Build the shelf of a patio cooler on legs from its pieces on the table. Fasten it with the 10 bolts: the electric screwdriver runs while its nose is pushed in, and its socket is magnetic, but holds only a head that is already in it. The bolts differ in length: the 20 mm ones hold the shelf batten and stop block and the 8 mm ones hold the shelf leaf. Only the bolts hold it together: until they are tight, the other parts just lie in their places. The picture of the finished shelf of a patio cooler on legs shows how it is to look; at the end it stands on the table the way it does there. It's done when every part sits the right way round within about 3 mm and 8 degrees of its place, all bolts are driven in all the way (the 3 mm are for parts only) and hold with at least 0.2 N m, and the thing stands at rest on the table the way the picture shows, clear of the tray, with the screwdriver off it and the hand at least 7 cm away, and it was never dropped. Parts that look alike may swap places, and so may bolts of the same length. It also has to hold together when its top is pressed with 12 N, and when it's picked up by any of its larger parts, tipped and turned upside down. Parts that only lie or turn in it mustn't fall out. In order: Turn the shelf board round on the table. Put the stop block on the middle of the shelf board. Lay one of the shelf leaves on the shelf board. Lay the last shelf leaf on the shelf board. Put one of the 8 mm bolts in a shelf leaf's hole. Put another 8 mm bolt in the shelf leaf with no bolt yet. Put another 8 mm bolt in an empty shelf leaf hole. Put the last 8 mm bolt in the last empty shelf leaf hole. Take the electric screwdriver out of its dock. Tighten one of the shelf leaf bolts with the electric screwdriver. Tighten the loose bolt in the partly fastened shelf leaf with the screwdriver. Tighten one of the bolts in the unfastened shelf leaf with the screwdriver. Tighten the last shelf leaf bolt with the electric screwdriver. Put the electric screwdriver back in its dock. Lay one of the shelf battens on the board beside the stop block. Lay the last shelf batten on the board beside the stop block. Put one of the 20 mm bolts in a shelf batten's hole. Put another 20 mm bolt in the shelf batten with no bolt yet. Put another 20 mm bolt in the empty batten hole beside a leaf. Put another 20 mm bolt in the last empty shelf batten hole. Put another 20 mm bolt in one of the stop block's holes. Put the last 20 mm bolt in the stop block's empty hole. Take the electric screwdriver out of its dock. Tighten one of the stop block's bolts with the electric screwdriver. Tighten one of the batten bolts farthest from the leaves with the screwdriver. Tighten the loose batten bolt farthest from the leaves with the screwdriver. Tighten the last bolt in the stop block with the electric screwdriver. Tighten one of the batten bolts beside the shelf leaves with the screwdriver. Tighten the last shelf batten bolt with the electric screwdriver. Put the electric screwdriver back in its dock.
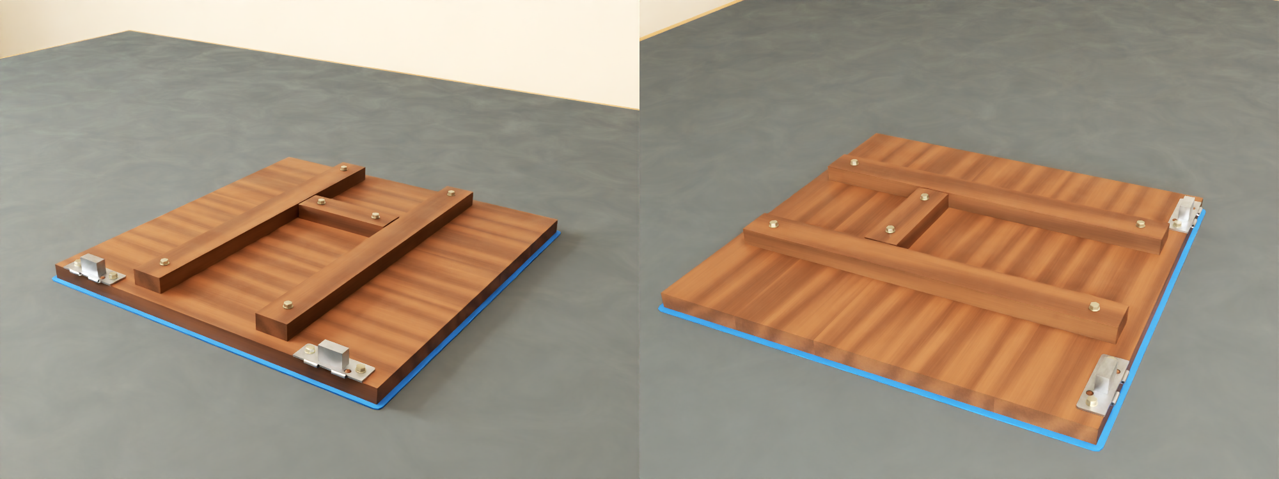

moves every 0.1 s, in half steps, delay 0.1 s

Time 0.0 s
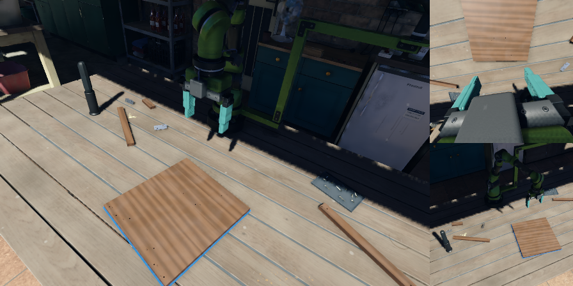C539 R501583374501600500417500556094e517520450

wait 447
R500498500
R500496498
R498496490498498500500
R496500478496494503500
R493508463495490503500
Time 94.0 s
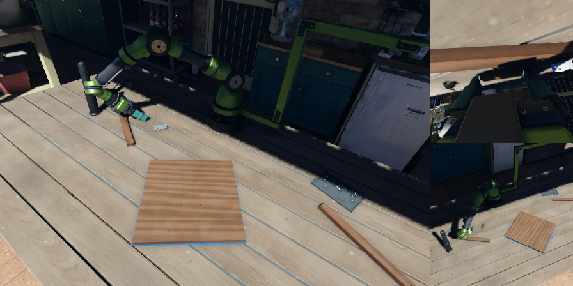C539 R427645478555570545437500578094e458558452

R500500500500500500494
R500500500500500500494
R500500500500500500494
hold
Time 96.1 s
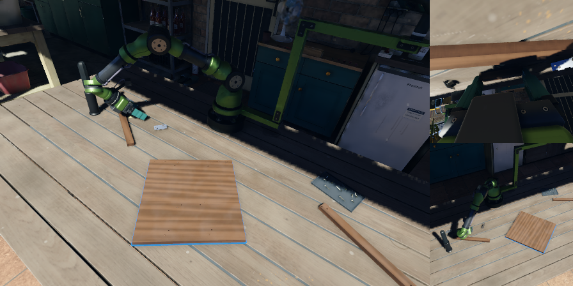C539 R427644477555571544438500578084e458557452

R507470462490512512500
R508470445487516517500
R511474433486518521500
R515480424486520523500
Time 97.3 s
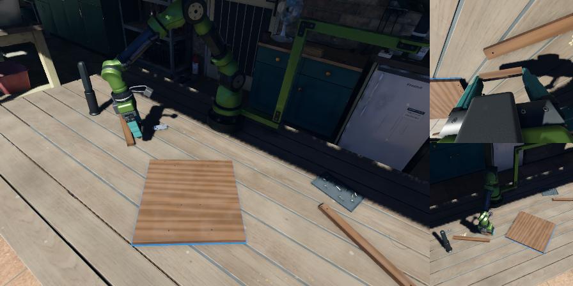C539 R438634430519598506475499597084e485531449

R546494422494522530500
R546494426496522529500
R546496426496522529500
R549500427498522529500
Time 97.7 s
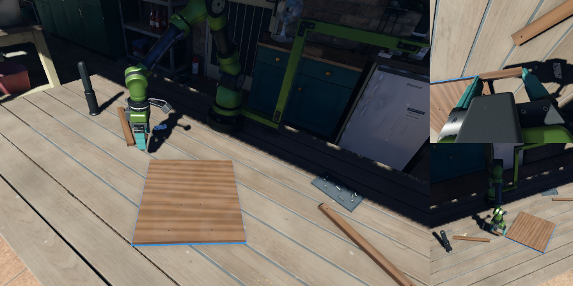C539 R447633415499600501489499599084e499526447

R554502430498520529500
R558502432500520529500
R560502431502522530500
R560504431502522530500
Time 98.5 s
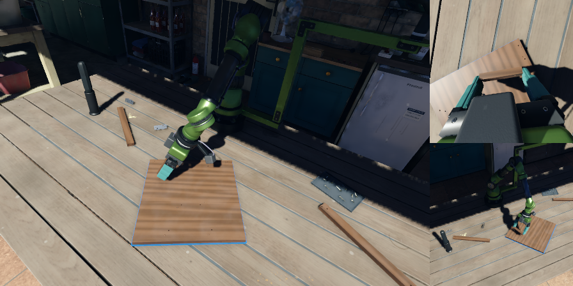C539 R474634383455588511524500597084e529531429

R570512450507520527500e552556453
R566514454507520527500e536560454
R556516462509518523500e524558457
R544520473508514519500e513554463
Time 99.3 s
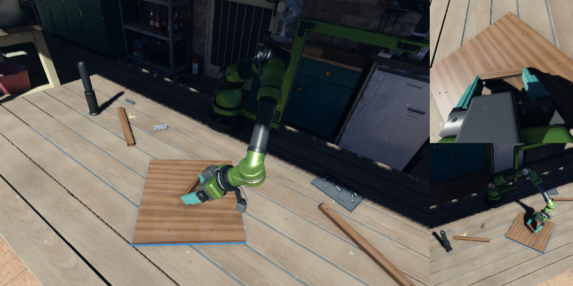C539 R494641369436570531544499590084e543553412

R500504500
hold
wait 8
R500500500500500500514
hold
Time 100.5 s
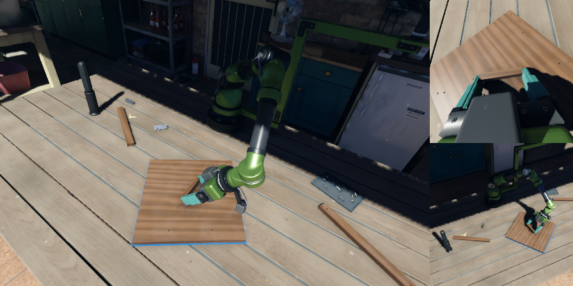C539 R494641369437571531544499590084e543554412

hold
hold
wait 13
R500498500500500498500
R500494502497500496500
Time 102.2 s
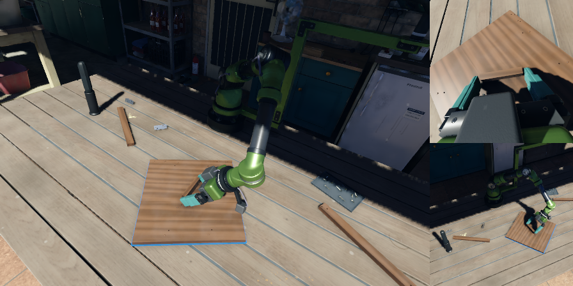C539 R494641369437571531544499590094e543554412

R500490502494500491500
R502490502493500485500
R502492500490500480500
R502496500489500474500
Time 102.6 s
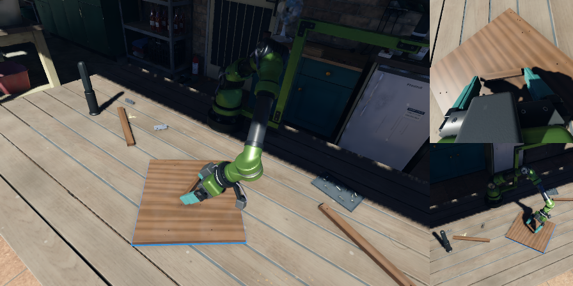C539 R494640370441576529544500590094e541549414

R498496500486500470500
R498498502486500468500
R500498502486500468500
R500498500486500468500
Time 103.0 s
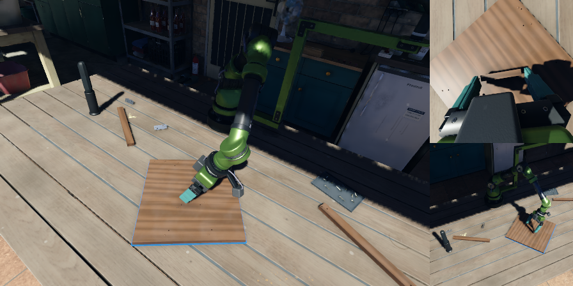C539 R494639370459589520544500590094e532541419

R500498500485500466500
R498498502485500466500
R498498502486500468500
R498498500486500468500
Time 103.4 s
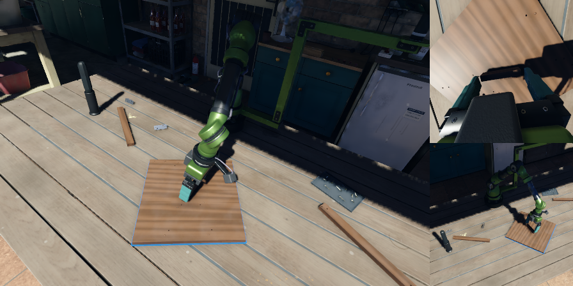C539 R494638370480597511543499590094e522535424

R498500498484500469500
R498500500484500469500
R498500500486500468500
R498500500486500468500
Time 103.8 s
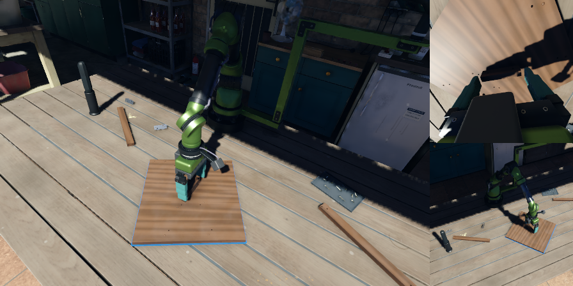C539 R493638370506600497543500590094e511532429

R498500500486500468500
R498500500486500468500
R500500500486500468500
R500500502486500468500
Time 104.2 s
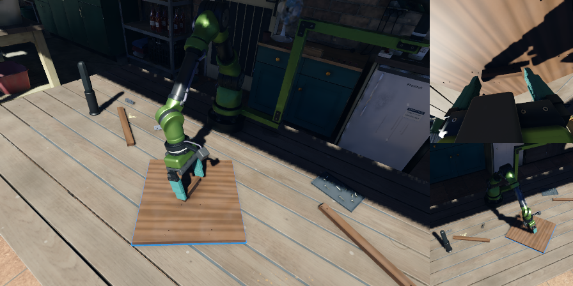C539 R493638370529595486543500590094e500533432

R498500502486500468500
R498500500486500468500e442522514
R498498498486500468500
R498498500486500468500
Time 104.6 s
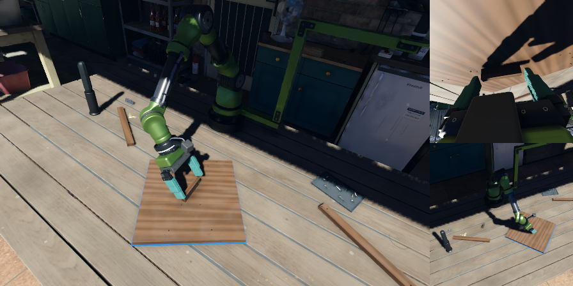C539 R493638370551583476543500590094e488537435

R498500502486500468500
R498502502486500470500
R498500500486500472500
R498500500489500476500
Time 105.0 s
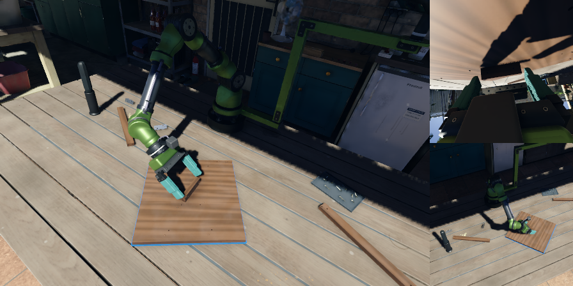C539 R492638370568565468543500590094e477544437

R500500500493500483500
R500500500496500489500
R500500500497500495500
hold
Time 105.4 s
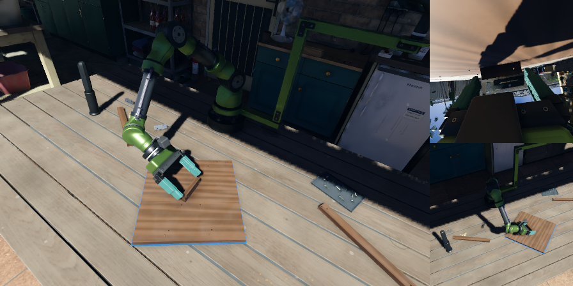C539 R492638370577553464543500590094e470549438

hold
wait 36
R500502500
R500506500
R500510500
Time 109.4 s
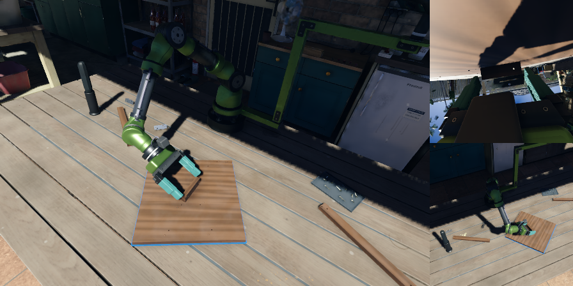C539 R492638370577553463543500590094e470550439

R500512500
R500512500
R500510500
R500506500
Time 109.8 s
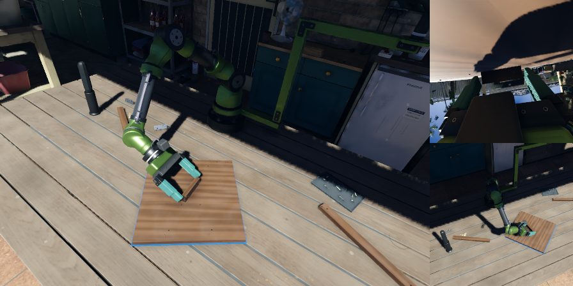C539 R492640370577553463543500590094e469551438

hold
R500500500500500500493
hold
hold
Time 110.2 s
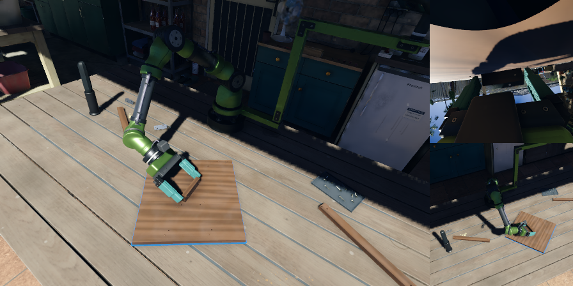C539 R492641370577553463543500590094e469552438

hold
R500500500500500500493
hold
hold
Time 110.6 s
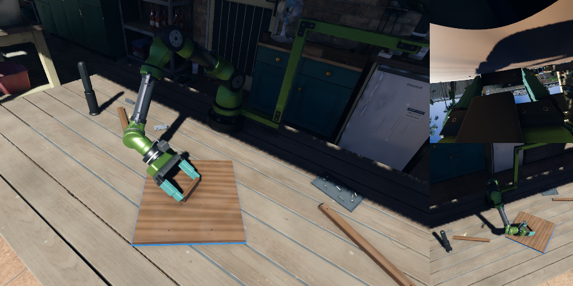C539 R492641370577553464543500590084e469552438

hold
R500500500500500500493
R500500500500500500504
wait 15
R500498500
R500494500
R500488500502502502500
R500484500503506505500
R500484498504508511500
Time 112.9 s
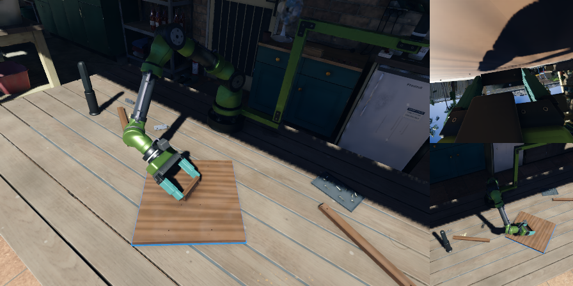C539 R492639370576554463544500590084e470551438

R500484498509512516500
R502488498512516520500
R501492496515518524500
R501494494515518526500
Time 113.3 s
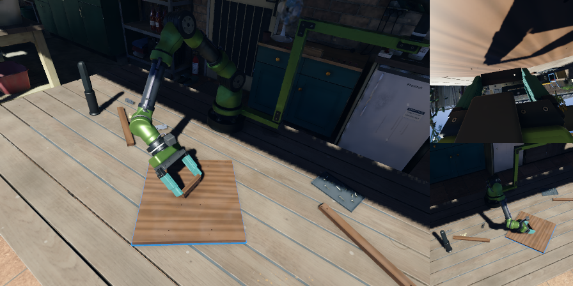C539 R492637370566564461552500586084e477542439

R500496492517520525500
R500496490519520525500
R500496490519520523500
R500498492519520523500
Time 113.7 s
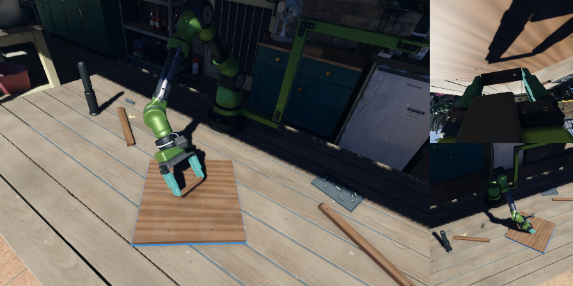C539 R492635368545581462565499576084e490534438

R502500491521520522500
R502500489520518520500
R502498489522520520500
R502498489522520520500
